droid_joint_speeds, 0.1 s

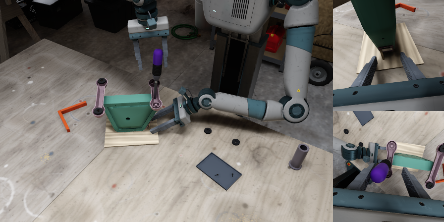R joints 96 33 -84 111 -80 92 -139, 539 -103 339, -1 8 -100, 60 -80 -7, 78. L joints 27 22 -67 106 -165 41 22, 539 -113 22, 50 -69 -53, -81 -59 0, 66. Torso joints 749. Base. Camera 1266 411 976, -61 -38 -70, -53 84 0

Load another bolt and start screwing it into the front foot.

[0.00, 0.00, 0.00, 0.00, 0.00, 0.00, 0.00, 0.49, 0.00, 0.00, 0.00, 0.00, 0.00, 0.00, 0.00, 0.48, 0.000, 0.000, 0.000, 0.00]
